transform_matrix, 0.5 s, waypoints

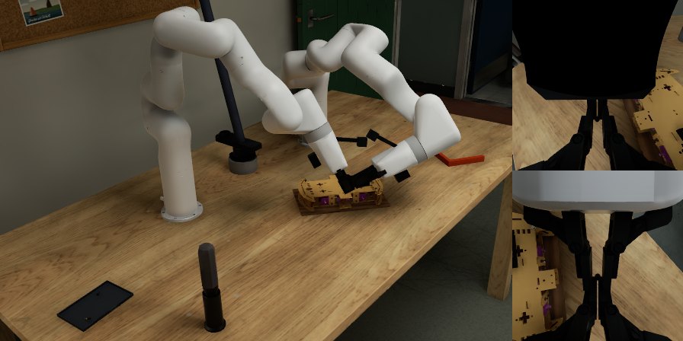R 480 -79 122, 48 13 -87, 65 -72 24, 2. L 509 -48 134, -59 -67 -44, -64 73 -25, 13. Camera 1227 -1187 815, -63 64 -44, 73 68 -6
right matrix: 0.594 0.647 0.477 0.480 0.679 -0.722 0.134 -0.079 0.431 0.244 -0.868 0.122; gripper: 0.002
left matrix: -0.487 -0.639 -0.595 0.509 -0.133 0.727 -0.673 -0.048 0.863 -0.249 -0.439 0.134; gripper: 0.013

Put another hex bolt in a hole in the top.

right gripper: 0.000
left matrix: -0.487 -0.640 -0.594 0.508 -0.133 0.727 -0.674 -0.050 0.863 -0.249 -0.439 0.132
